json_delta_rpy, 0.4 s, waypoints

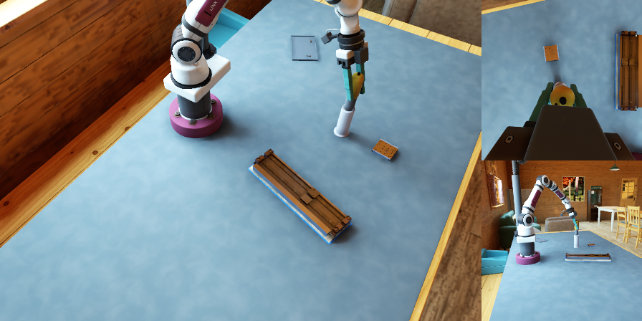R 426 200 174, 36 -12 -92, -34 -94 0, 34. Camera 606 -670 946, -33 51 -80, 84 55 0

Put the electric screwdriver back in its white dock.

{"arm": {"position": {"x": 0.0, "y": 0.0, "z": -1.0}, "rotation": {"roll": -0.1, "pitch": 0.1, "yaw": 0.0}, "grip": 0.75}}
